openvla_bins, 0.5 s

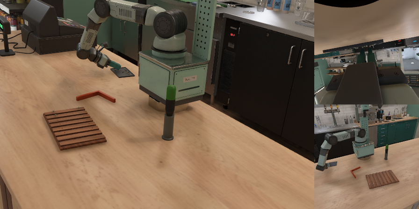R -226 -219 2162, 79 33 51, -37 -40 84, 10. Camera 736, 6 -91 -41

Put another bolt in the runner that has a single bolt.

131 133 133 128 128 128 27
